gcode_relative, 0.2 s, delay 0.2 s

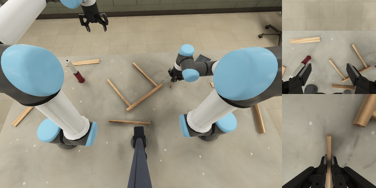R 416 -276 38, 1 -1 -100, 56 83 0, 7. L 602 216 320, 0 0 -100, 0 -100 0, 85. Camera -97 -3 844, 45 -2 -89, -5 -100 0

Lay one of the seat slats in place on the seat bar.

T1 G91 G1 X-0.2 Y0.0 Z4.3 A0.0 B0.0 C0.0 S0.0
T2 G91 G1 X-3.8 Y-3.4 Z4.0 A0.0 B-0.3 C-1.0 S85.4
